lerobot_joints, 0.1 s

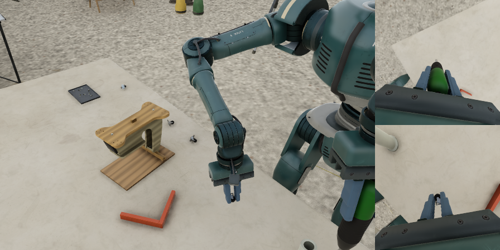R joints 75 28 -100 96 -101 67 3, 428 -57 98, -3 15 -99, 92 -39 -9, 15. L joints 111 43 -91 86 97 -106 97, 510 264 424, 7 12 -99, 82 -58 -1, 34. Torso joints 449. Base. Camera 892 355 800, -48 -64 -60, -80 60 0
{"right_j1.pos": 75.2, "right_j2.pos": 27.7, "right_j3.pos": -100.3, "right_j4.pos": 95.8, "right_j5.pos": -100.5, "right_j6.pos": 66.8, "right_j7.pos": 3.1, "right_grip.pos": 13, "left_j1.pos": 111.5, "left_j2.pos": 43.2, "left_j3.pos": -91.4, "left_j4.pos": 85.7, "left_j5.pos": 96.7, "left_j6.pos": -105.7, "left_j7.pos": 96.7, "left_grip.pos": 31, "t1.pos": 449.2, "forward.pos": 0.0, "left.pos": 0.0, "turn_left.pos": 0.0}

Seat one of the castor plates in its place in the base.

{"right_j1.pos": 72.9, "right_j2.pos": 38.5, "right_j3.pos": -93.7, "right_j4.pos": 97.4, "right_j5.pos": -93.5, "right_j6.pos": 56.7, "right_j7.pos": -12.4, "right_grip.pos": 0, "left_j1.pos": 111.6, "left_j2.pos": 43.1, "left_j3.pos": -91.4, "left_j4.pos": 85.7, "left_j5.pos": 96.7, "left_j6.pos": -105.8, "left_j7.pos": 96.7, "left_grip.pos": 0, "t1.pos": 449.4, "forward.pos": 0.0, "left.pos": 0.1, "turn_left.pos": 0.0}
